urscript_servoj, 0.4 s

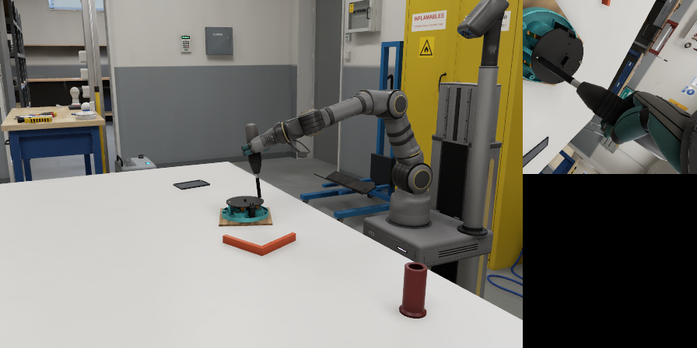R joints 4 17 14 86 -77 45 6, 615 -80 186, 23 -90 -38, 96 28 -9, 0, tips 13 38 101, 17 43 103, 4 31 101. Torso joints 310. Base. Camera 1120 1202 448, -39 -89 -23, -92 40 -1
servoj([0.0739, 0.2918, 0.2483, 1.5050, -1.3409, 0.7814, 0.1105])
rq_move(255)
set_thumb([0.013, 0.038, 0.101])
set_index([0.017, 0.043, 0.103])
set_middle([0.004, 0.031, 0.101])
set_torso([0.310])
set_base([0.000, 0.000, 0.0000])

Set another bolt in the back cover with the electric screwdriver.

servoj([0.0774, 0.2852, 0.2474, 1.5149, -1.3381, 0.7756, 0.1130])
set_thumb([0.019, 0.066, 0.084])
set_index([0.016, 0.018, 0.086])
set_middle([0.004, 0.033, 0.102])
